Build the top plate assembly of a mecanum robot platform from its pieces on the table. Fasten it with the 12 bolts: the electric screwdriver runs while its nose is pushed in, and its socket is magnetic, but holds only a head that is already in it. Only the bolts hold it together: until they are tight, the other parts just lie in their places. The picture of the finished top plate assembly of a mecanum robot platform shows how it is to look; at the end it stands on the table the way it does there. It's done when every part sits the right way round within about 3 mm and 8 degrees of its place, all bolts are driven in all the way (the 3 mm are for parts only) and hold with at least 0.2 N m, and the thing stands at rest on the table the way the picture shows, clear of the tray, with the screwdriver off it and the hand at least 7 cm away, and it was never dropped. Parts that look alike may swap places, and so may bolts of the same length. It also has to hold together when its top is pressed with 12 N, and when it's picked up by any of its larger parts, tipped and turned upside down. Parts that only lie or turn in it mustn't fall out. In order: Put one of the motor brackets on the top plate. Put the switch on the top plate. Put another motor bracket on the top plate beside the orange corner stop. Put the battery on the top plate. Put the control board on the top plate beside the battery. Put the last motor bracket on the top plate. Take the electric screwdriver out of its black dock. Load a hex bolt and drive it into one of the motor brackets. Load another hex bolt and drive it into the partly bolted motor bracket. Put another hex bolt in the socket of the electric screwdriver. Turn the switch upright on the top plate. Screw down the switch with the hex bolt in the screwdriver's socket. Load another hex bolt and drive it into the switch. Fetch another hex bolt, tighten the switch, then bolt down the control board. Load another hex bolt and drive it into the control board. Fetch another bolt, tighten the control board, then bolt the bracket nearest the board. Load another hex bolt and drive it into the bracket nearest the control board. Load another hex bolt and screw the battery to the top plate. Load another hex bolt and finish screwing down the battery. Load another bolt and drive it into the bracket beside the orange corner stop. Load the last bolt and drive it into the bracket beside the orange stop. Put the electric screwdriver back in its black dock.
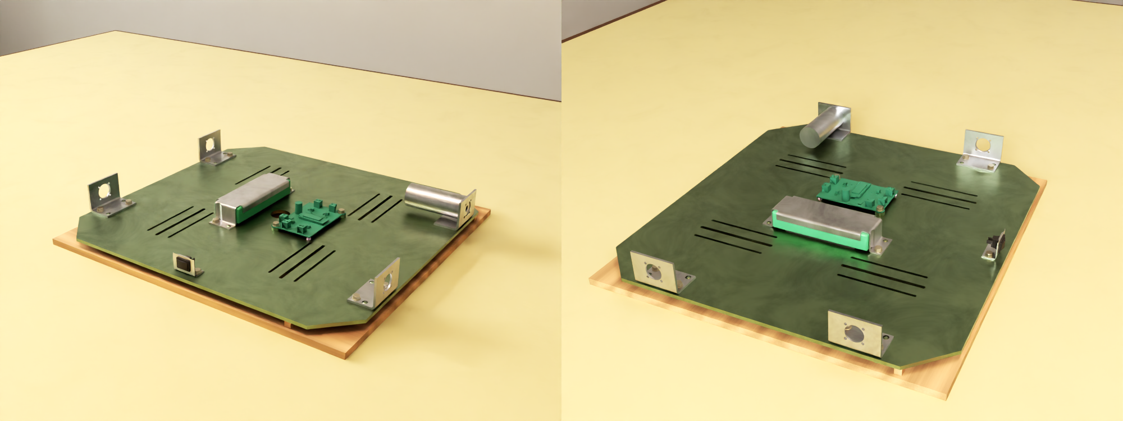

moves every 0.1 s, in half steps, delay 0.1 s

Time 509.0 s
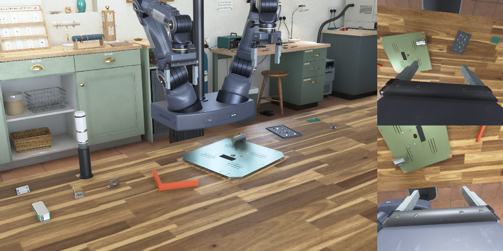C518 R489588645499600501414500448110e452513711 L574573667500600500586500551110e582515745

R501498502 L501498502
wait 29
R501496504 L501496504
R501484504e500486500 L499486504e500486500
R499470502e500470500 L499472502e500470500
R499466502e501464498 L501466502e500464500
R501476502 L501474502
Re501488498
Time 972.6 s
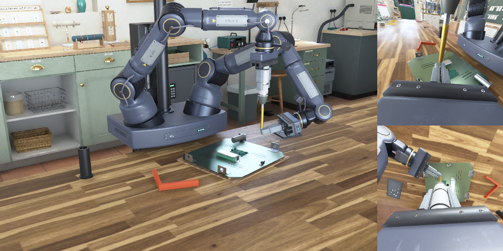C518 R561585611500600500435500424035e482524617 L561625610404524486485497599002e583550656

R496498501500462500500
R496496501499462498500
R496496501499462498500
R498496501500462500500
R498496501500462500500e505510486
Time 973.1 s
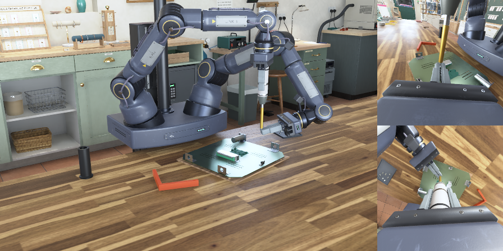C518 R560585611500600500465500406035e482524615 L561625610404523486485497599002e583550656

R496498501500462500500
R496498501499462498500
R496496501500462500500
R496494501500462500500
R496494499500462500500
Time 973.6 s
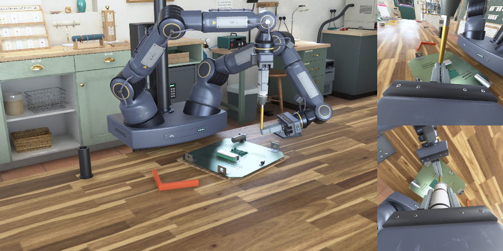C518 R560585611500600500501500400035e482526613 L561625610404523486485497599002e583550656

R496496499500464500500
R496496501500462500500
R496496501500462500500
R498496501500462500500
R498496501500464500500
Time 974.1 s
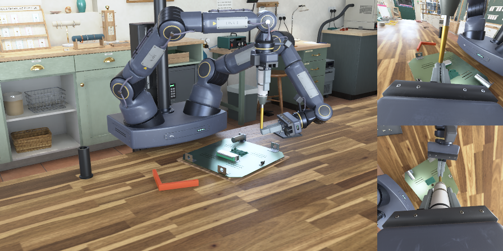C518 R560585610500600500537500407035e482527611 L561625610404523486485497599002e583550656

R496496501500462500500
R496496501500462500500
R496496501500462500500
R496496501500462500500
R496496501500462500500
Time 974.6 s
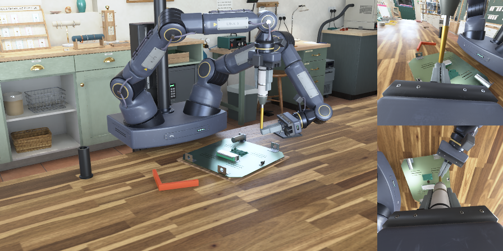C518 R560585610500600500567500426035e482528609 L561625610404523486485497599001e583550656

R496496501500462500500
R498496501500464500500
R498496501500462500500
R498496501500472500500
hold
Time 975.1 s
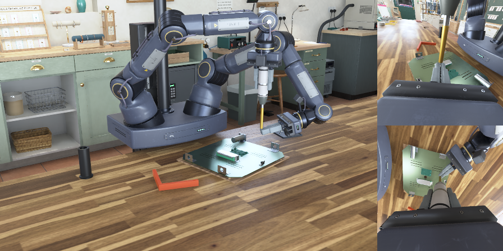C518 R560585610499600500589501455035e482530608 L561625610404523486485497599001e583550656

hold
hold
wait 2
R496496501499498498500
hold
hold
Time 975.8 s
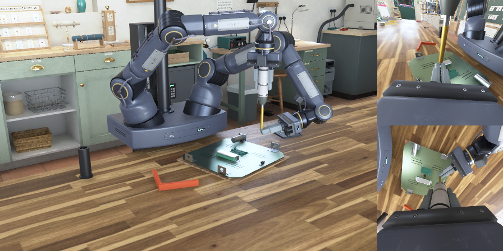C518 R560585610500600500592500460035e482530608 L561625610404523486485497599002e583550656

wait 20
L496498501500500500514
L496498501500500500508
hold
hold
hold
hold
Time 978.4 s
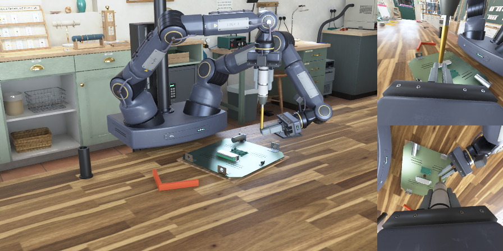C518 R560585610500600500592500460035e482530608 L560625610404523486485497599009e583550656

hold
R496492501 L509500504
R496486501 L524500506
R496476501 L540502516498504492500
R496466499 L549506530495510483500
R494482485 L549508545491514475500
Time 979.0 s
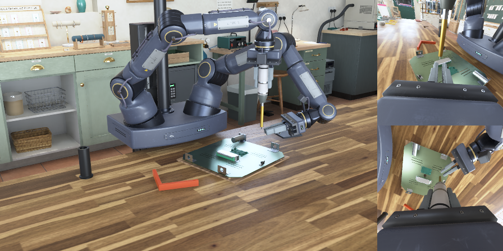C518 R560583610500600500592500460035e482529608 L566625612404525487486498599009e585552657

R491510467e499514480 L543508555490516472500
R493534458 L537508561492518469500
R496546462 L536506565492520469500
R495552466 L534504572489520468500e485458521
R494554470 L532506574490518470500
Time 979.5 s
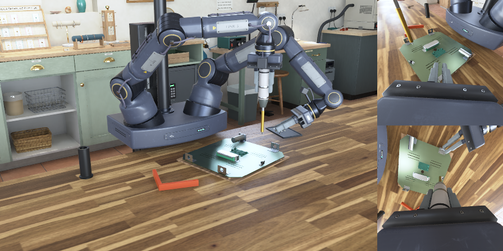C518 R560587602500600500592500460035e481532604 L579628627413549498502508600009e584544662

R494552477 L531506577490520470500
R496552485 L531508579489520468500
R496542493 L526508576491520467500
R497536497 L527508578491520467500
R498526499 L527510578490518470500
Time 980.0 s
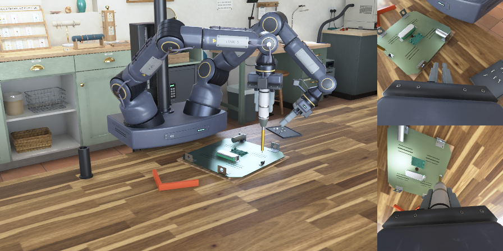C518 R559602596500600500592500460035e481536599 L588631648432573506524515596009e579532671

R498520501 L527512578490518470500
R497512503 L527512578491518467500
R494506502 L526512576491520467500
R496500501 L526512574492520469500
R498498501 L524512574492518469500
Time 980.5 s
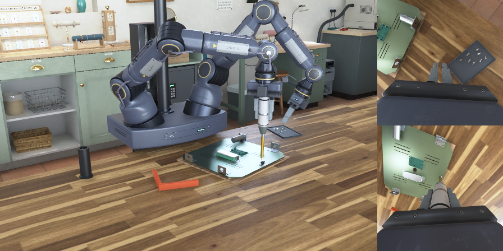C518 R559608596500600500592500460035e481538598 L596634669457590508544514589009e573521684

L521514573489518468500
L519518565489518468500
L520522559492518469500
L517526549492518471500
L512534538493514475500
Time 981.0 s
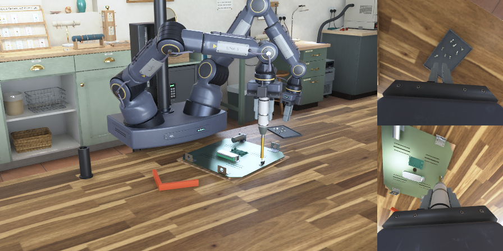C518 R559608596500600500592500460035e481538598 L602639687486599503562506578009e569516696

L506542523495510483500
L503538510
L501526502
L498512501499500498500
hold
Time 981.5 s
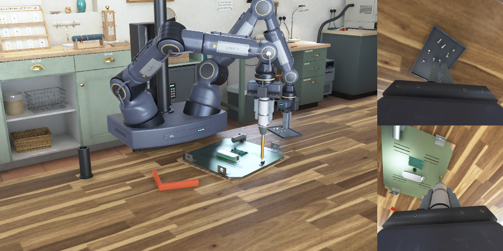C518 R559608596500600500592500460035e481538598 L605649693499600500569501573009e573519698

hold
hold
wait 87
R498498501 L498502501
R499502498 L498508501
R499504496 L498510499
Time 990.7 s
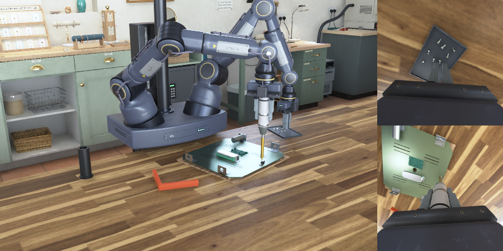C518 R559609596500600500592500460035e481538598 L605650693500600500568500573009e574519697

R499506496 L498508499
R498504499 L498506499
R498500499 L498506499
R496498499
R496498499 L498502501
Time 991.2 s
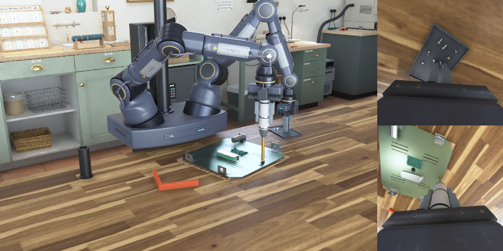C518 R560610595500600500592500460035e482539598 L605653692500600500568500573009e576521696

R498498501
R498498501
R498498501
R496498501
R496500501
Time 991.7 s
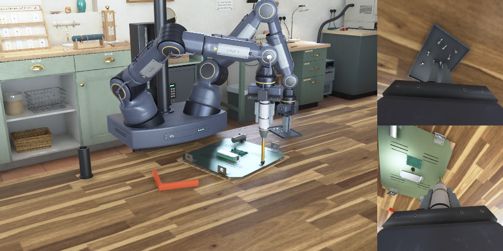C518 R560611595500600500592500460035e482540598 L605653692500600500568500573009e576521696

hold
R498498501
R498498501 L498498501500500500491
hold
hold
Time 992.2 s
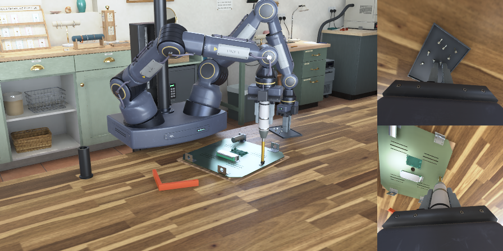C518 R559611595500600500592500460035e482540597 L605653692500600500568500573009e576521696

hold
hold
hold
hold
hold
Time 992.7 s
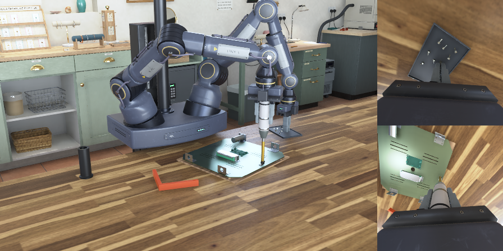C518 R559611595500600500592500460035e482540597 L605653692500600500568500573002e577521696

hold
hold
hold
hold
hold
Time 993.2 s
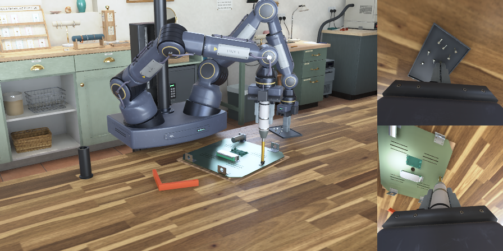C518 R559611595500600500592500460035e482540597 L605653692500600500568500573002e577521696

hold
hold
hold
hold
hold
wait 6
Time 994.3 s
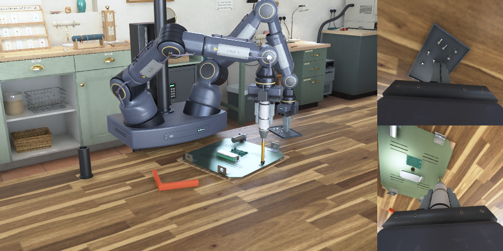C518 R559611595500600500592500460035e482540597 L605653692500600500568500573002e576521696

hold
hold
hold
hold
hold
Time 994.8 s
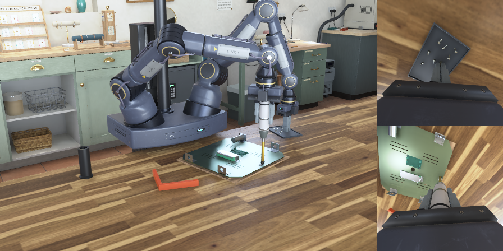C518 R559612595500600500592500460035e482540597 L605653692500600500568500573002e576521696

hold
hold
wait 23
R498496499
R498494499
R499494498
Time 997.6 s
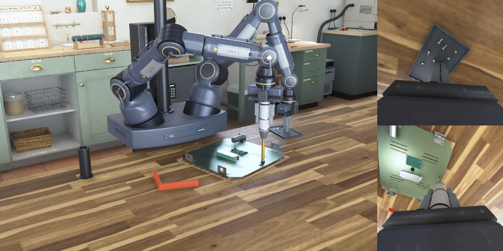C518 R560612595500600500592500460035e482540597 L605653692500600500568500573002e576521696

hold
R500496500
hold
R498498501
R496498501
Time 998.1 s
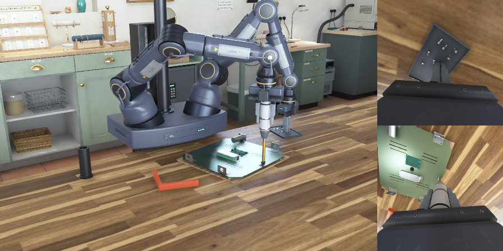C518 R560611594500600500592500460035e483540598 L605653692500600500568500573002e576521696

R496500501
hold
R496500501
R498500501
R498500501
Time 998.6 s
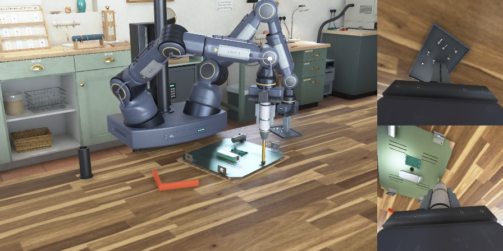C518 R560612594500600500592500460035e483540597 L605653692500600500568500573002e576521696

hold
hold
hold
hold
hold
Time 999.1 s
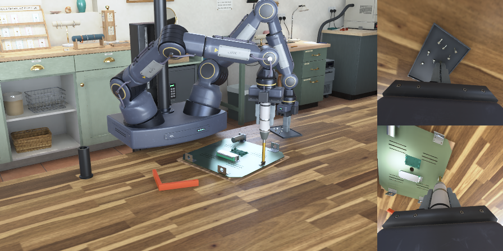C518 R560612594500600500592500460035e483540597 L605653692500600500568500573002e576521696

hold
hold
hold
hold
hold
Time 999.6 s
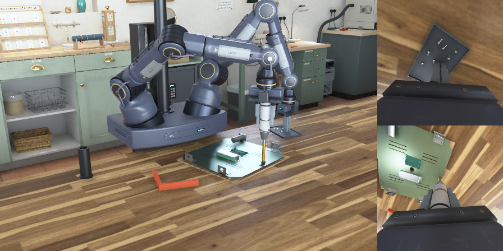C518 R560612594500600500592500460035e483540597 L605653692500600500568500573002e577521696

hold
hold
hold
hold
hold
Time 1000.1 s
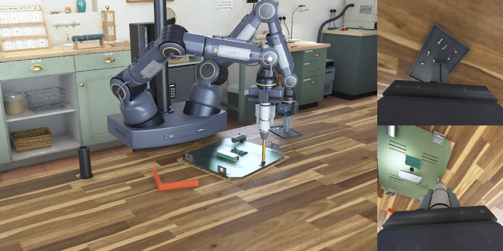C518 R560612594500600500592500460035e483540597 L605653692500600500568500573002e576521696

hold
L498494501
R498500501 L496486501
L496472499501498502500
R496504501 L492458494502496508500
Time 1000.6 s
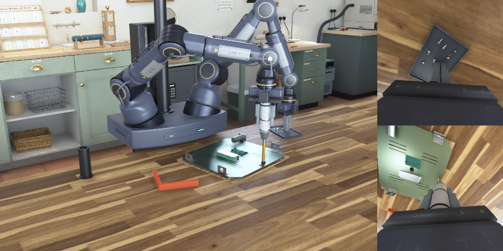C518 R560612594500600500592500460035e483540597 L604651692499600500568500573002e575520697

R496506499 L488454487504492514500
R498508499 L483458475506488521500
R498508499 L477466467507486527500
L472472458509484527500
R498506501 L467478453509484527500e506510461
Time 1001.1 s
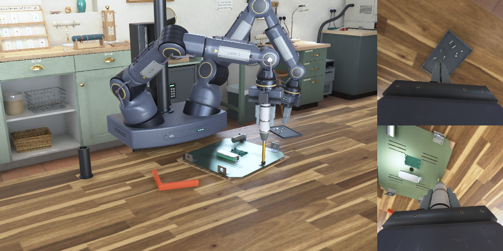C518 R560613594500600501592500460035e483541597 L600641686482598504560508580002e570517695

L466482449507484527500
L468484449507484527500
R496506501 L467484447507484527500
L467486447507486527500
L464488443507486527500
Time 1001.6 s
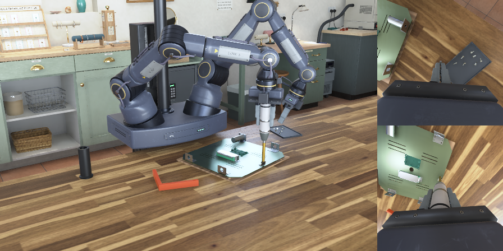C518 R560613594500600500592500460035e483541597 L592636672456590507544514589002e573520685

R498508501 L464490441507484527500
L463488439507484527500
L463488439507484527500
R496506499 L466488443509484525500
L468488440507484527500
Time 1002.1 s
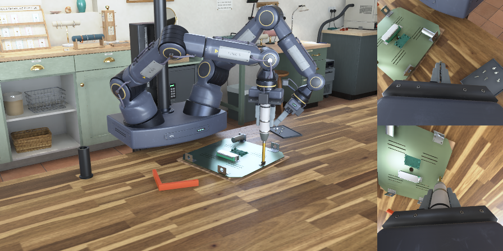C518 R560614594500600500592500460035e483541597 L582633656434575506527516595002e577527676

L467490436507484527500
L467492436507484527500
L465490437507484527500
L465488437507484527500
L465486437509484527500
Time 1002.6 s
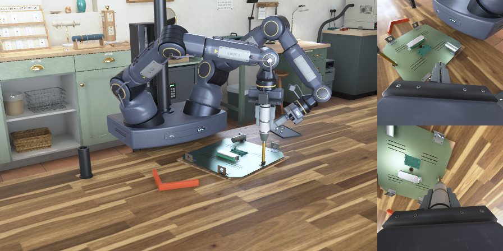C518 R560614594500600500592500460035e483541597 L574631638417555500508512599002e581537667

L467484436509484525500
R498506501 L469484438507484525500
L471484439507484525500
L473486443507486525500
L474488447506488521500
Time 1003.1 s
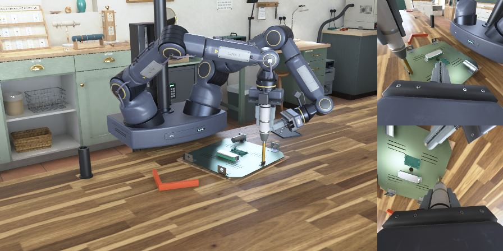C518 R560614594500600500592500460035e483541597 L565627621406534491492504600002e583545660

L478490454504490515500e498522478
L480492464503492512500
L486494477
L491496488
R496506501
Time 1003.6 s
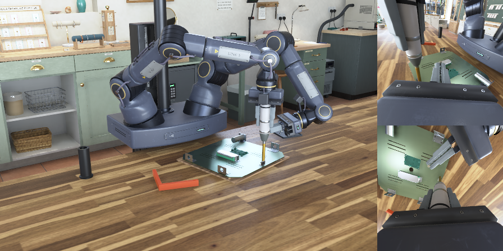C518 R560614594500600500592500460035e483541597 L561625611404523486485500599002e583551655

hold
hold
R498504499500502500500 L498498501
hold
hold
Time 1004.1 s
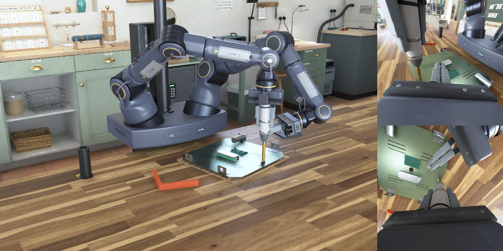C518 R560614594500600500592500460035e483541597 L561625610404523486485500599002e583550655

hold
hold
hold
hold
hold
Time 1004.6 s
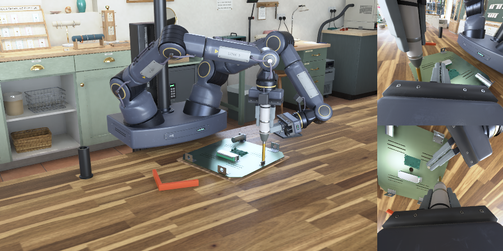C518 R560614594500600500592500460035e483541597 L561625610404523486485500599002e583550655

hold
hold
R498502499
R498494501
R498482501
